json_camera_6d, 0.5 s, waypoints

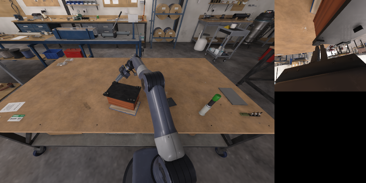R -168 -98 768, -69 65 32, 37 70 -61, 6. Base. Head 0 45. Camera 698, 0 -70 -71
{"arm": {"position": [-0.168, -0.098, 0.768], "rotation": [0.619, 0.302, 0.726, 0.372, 0.701, -0.609], "gripper": 0.006}, "base": [0.000, 0.000, 0.000], "head": [-0.001, 0.792]}

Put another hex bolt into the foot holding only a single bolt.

{"arm": {"position": [-0.169, -0.094, 0.774], "rotation": [0.619, 0.301, 0.725, 0.372, 0.701, -0.609], "gripper": 0.000}, "base": [0.000, 0.000, 0.000], "head": [0.000, 0.792]}
